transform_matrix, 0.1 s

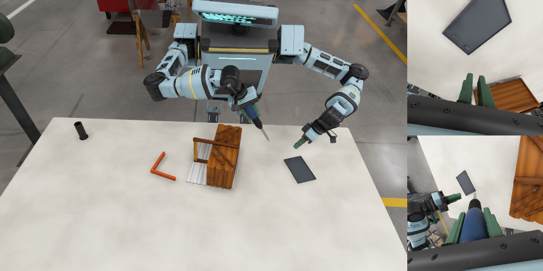R 437 63 1086, 0 52 -86, 1 -86 -52, 34. L 413 296 888, 0 -48 -88, 81 -51 28, 11. Base. Camera 1283 -98 1823, -70 -4 -71, -5 100 0
right matrix: 1.000 0.007 -0.001 0.437 0.007 -0.856 0.517 0.063 0.002 -0.517 -0.856 1.086; gripper: 0.034
left matrix: 0.583 0.813 0.000 0.413 0.713 -0.511 -0.481 0.296 -0.391 0.280 -0.877 0.888; gripper: 0.011
base: 0.000 0.000 0.000

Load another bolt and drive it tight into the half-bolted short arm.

right matrix: 1.000 0.007 -0.002 0.456 0.007 -0.926 0.376 0.023 0.001 -0.376 -0.926 1.108; gripper: 0.001
left matrix: 0.782 0.623 0.003 0.414 0.564 -0.706 -0.428 0.294 -0.265 0.336 -0.904 0.881
